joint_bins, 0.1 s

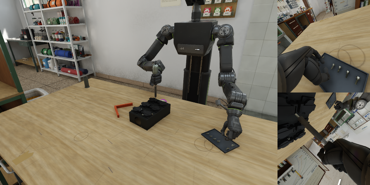R joints 29 31 -53 113 -17 -43 -36, 578 -68 220, 96 -26 -9, 24 96 -16, 0, tips 30 53 86, 16 29 61, 5 26 63, -7 23 60, -18 23 58. L joints 22 13 15 73 14 -57 19, 606 369 29, 17 -29 -94, -84 -54 1, 6, tips 14 -26 91, 15 -52 92, 6 -37 62, -8 -34 55, -18 -33 50. Torso joints 752. Base. Camera 1338 426 577, -72 -55 -42, -59 81 -5

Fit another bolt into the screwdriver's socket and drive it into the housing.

128 128 128 128 128 128 128 0 128 128 128 128 128 128 128 128 128 128 128 128 128 128 128 127 128 128 128 128 128 128 18 128 128 128 128 128 128 128 128 128 128 128 128 128 128 128 128 128 128 128
